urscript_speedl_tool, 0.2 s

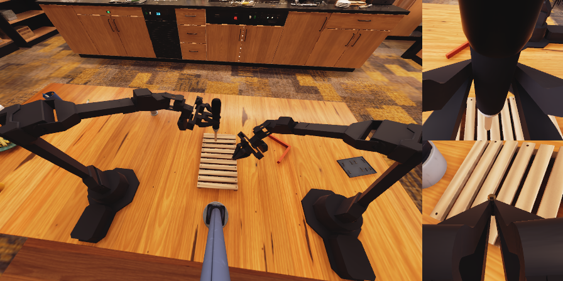R 106 561 309, -68 62 -39, -38 16 91, 2. L 23 393 381, 93 34 -15, -15 -1 -99, 29. Camera 659, 0 81 59, 100 0 0

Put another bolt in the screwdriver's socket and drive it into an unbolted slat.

speedl(in_tool([-0.006, -0.112, -0.064, -0.04, 1.01, -0.14]), a=5) # right
rq_move(255) # right
speedl(in_tool([0.063, 0.013, 0.055, -0.09, 0.00, 0.03]), a=5) # left
rq_move(160) # left
